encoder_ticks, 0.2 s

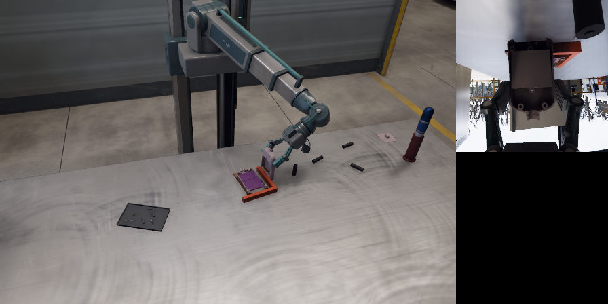R joints -26 73 112 83 -52 -93 113, 647 88 85, 14 -81 -57, 99 17 0, 69. Torso joints 670. Base. Camera 1572 -326 888, -76 21 -62, 26 97 1
1753,2884,112,83,1451,990,3332,69,670,0,0,2048

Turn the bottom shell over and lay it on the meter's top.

1754,2883,112,83,1451,991,3332,84,670,0,0,2048
